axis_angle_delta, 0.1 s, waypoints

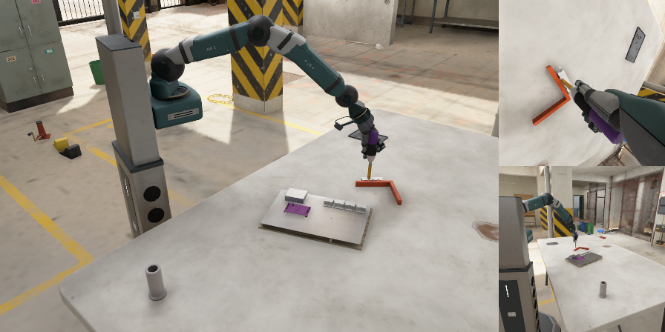R 625 -492 148, 13 -84 -53, 63 48 -61, 0, tips 71 93 78, 22 50 86, 5 42 73. Base. Camera -382 -1406 815, 41 78 -48, 87 -49 -4

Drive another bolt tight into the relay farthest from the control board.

position: 0.1 0.1 0.1; rotation: 0.99 -0.15 -0.08 0.7; thumb: -0.7 0.3 0.1; index: 0.0 -0.2 -0.6; middle: 0.0 0.2 -0.6
base: 0.0 0.0 0.1
